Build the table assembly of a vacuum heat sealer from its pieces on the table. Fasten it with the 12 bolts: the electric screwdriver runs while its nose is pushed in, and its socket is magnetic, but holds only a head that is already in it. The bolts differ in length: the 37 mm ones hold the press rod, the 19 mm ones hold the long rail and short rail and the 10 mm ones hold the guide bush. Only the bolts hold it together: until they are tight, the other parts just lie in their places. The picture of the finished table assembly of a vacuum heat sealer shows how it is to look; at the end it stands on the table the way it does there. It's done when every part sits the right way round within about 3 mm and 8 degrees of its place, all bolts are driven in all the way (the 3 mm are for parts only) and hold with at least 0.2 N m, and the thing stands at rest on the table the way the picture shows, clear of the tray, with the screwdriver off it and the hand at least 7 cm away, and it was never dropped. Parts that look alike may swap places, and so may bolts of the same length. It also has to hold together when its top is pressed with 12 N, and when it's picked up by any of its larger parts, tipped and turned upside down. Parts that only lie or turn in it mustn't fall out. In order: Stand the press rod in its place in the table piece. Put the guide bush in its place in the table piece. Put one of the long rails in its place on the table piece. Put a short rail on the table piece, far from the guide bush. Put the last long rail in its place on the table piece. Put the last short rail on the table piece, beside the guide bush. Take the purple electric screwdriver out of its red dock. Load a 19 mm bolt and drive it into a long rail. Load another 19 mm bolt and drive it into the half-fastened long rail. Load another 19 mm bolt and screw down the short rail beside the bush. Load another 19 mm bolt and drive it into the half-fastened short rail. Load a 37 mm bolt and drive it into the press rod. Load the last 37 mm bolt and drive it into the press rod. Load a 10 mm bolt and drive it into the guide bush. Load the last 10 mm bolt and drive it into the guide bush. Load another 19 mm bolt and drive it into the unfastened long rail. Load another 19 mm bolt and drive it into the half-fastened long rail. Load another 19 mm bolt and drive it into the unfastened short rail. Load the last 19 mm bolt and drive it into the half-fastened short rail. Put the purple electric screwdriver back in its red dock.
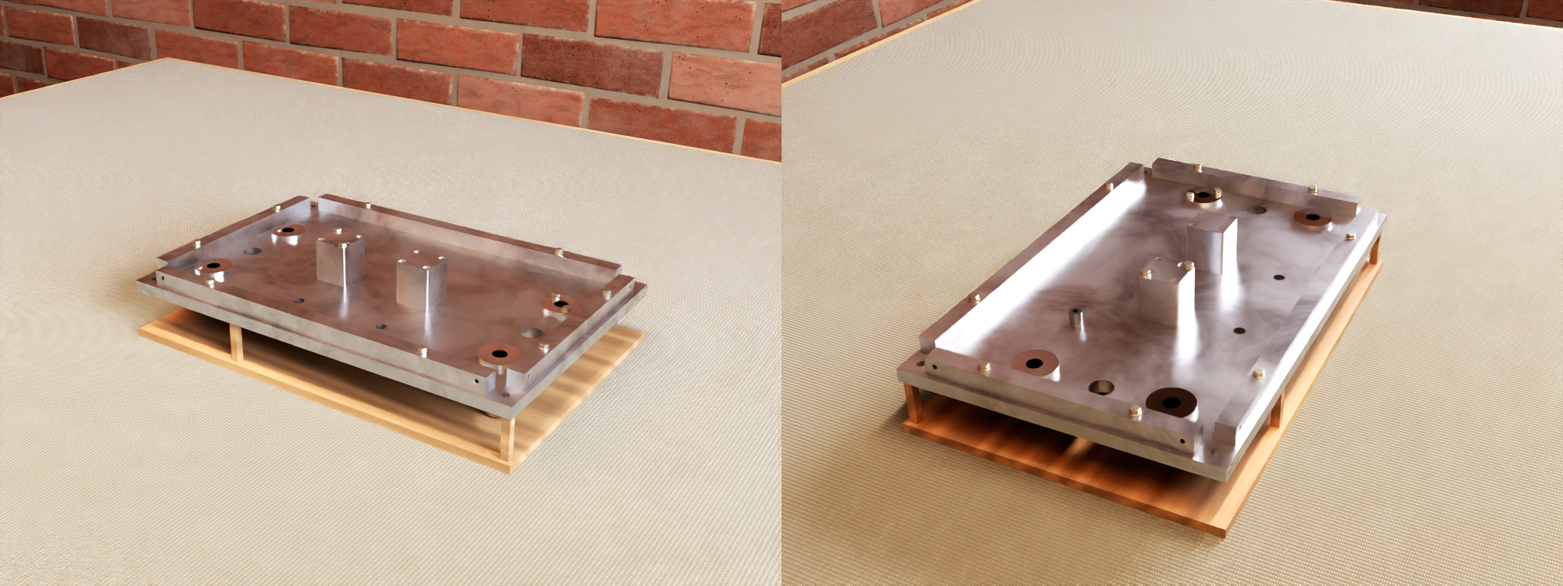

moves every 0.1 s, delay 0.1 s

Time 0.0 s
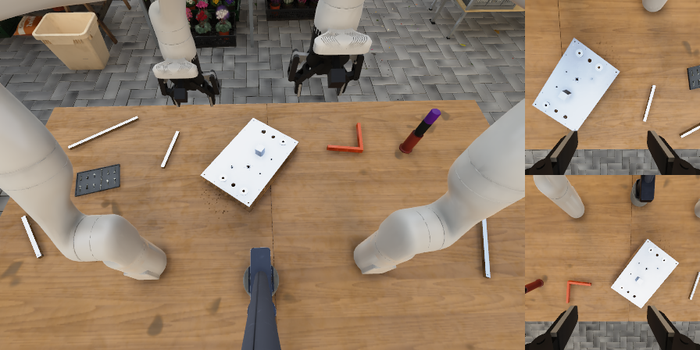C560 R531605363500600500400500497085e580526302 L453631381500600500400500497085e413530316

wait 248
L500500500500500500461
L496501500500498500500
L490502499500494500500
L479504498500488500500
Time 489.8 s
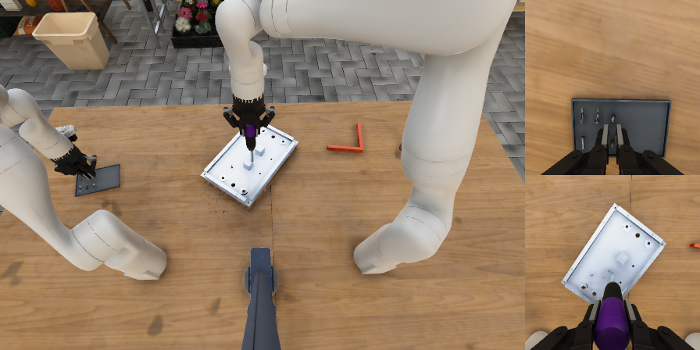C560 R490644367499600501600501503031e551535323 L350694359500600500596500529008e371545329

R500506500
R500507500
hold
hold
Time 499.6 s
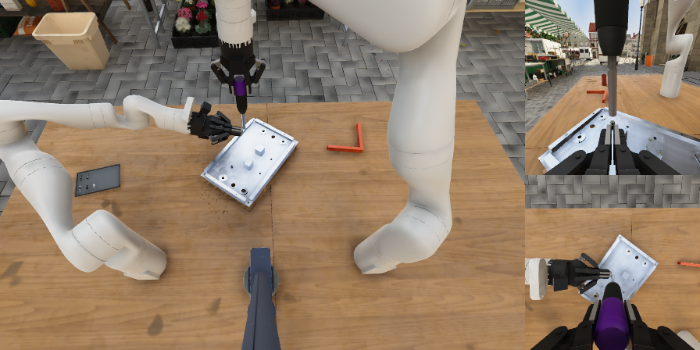C560 R484623386499600501600501503031e544541333 L480668386598521495495500400002e336625356

hold
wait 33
L501499500
L502496500
L502494499
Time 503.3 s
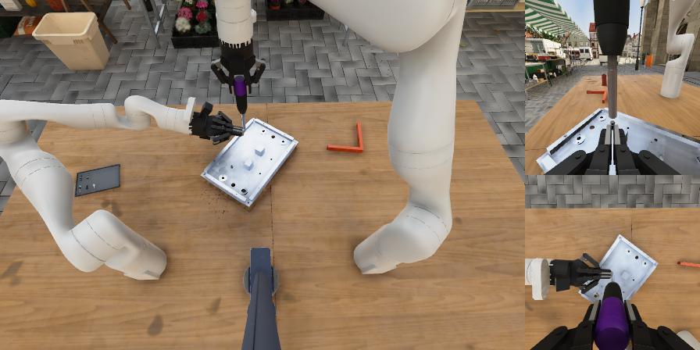C560 R484623386499600501600501503031e544541333 L480668386598521495495500400002e336625356

L501495499
L500495500
L500494500
L500494500
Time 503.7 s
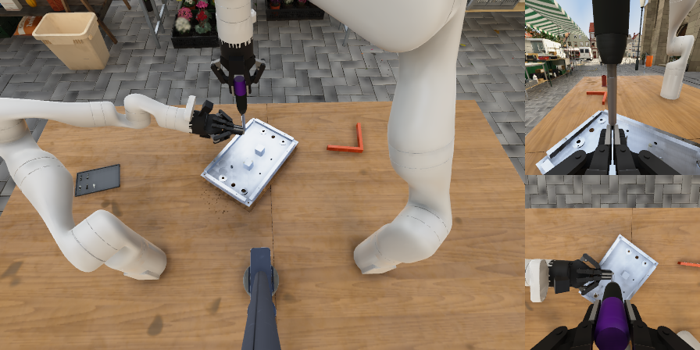C560 R484623386499600501600501503031e544541333 L481666386598521495495500400002e337623356

L500493500
L500494500
L501499499
L501503499
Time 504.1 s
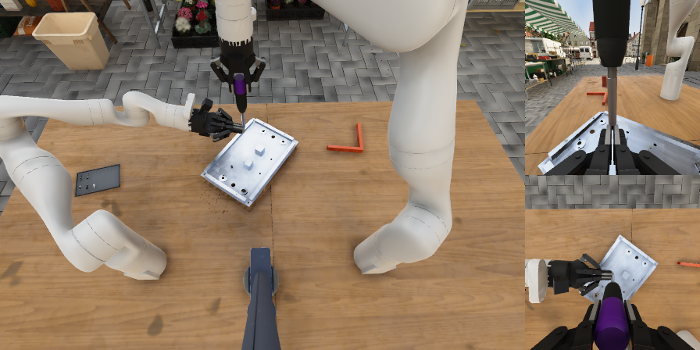C560 R484622386499600501600501503031e544541333 L481664386597522495495500400002e337621356

L501503499
L500501500
hold
hold
hold
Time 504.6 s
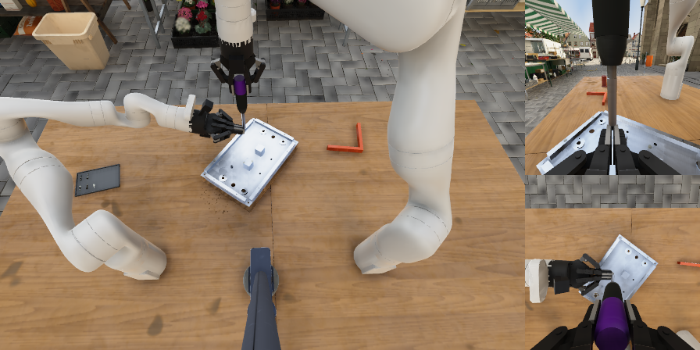C560 R484623386499600501600501503031e544541334 L481665386598521495495500400001e337623356

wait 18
L500499500500500500514
L500499500500500500509
hold
hold
hold
